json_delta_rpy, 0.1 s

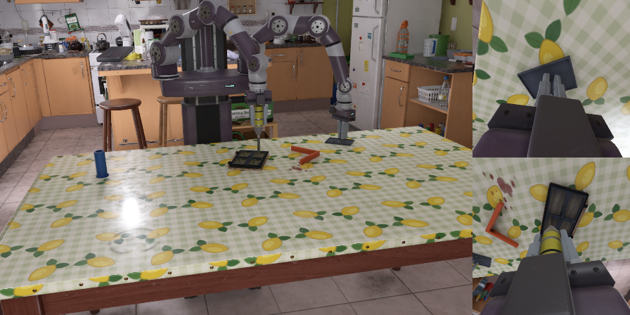R 409 135 164, 0 0 -100, 0 -100 0, 37. L 247 557 29, 0 0 -100, 93 37 0, 9. Base. Camera 2035 -252 602, -93 17 -33, 19 98 -3

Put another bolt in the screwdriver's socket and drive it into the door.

{"right": {"grip": 0.29}}
